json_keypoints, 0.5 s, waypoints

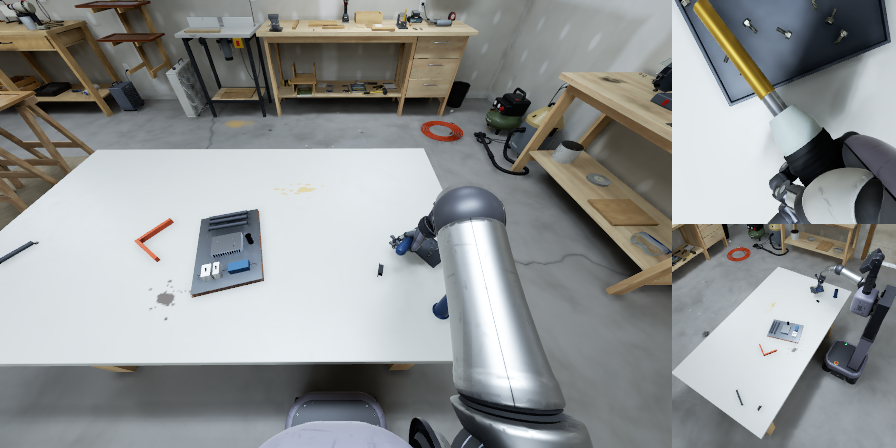R 582 -191 832, 45 78 -43, -43 -23 -87, 0, tips 14 55 98, 17 60 104, 4 33 101, -10 48 102. Base. Head 0 50. Camera 129 -2 1432, 65 0 -76, 0 -100 0
{"arm": {"points": [527.5, -284.7, 883.2, 586.0, -188.5, 840.4, 577.4, -193.1, 822.9], "thumb": [13.9, 54.5, 98.1], "index": [17.4, 60.5, 104.4], "middle": [4.1, 32.5, 101.3], "ring": [-10.4, 47.6, 102.0]}, "base": [0.0, 0.0, 0.000], "head": [-0.001, 0.866]}

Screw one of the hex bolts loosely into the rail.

{"arm": {"points": [531.0, -286.4, 857.2, 584.4, -187.8, 813.4, 577.0, -193.6, 795.7], "thumb": [15.8, 71.2, 87.4], "index": [17.2, 53.8, 103.4], "middle": [5.2, 27.5, 98.8], "ring": [-10.4, 47.8, 101.9]}, "base": [-0.2, 0.0, 0.000]}
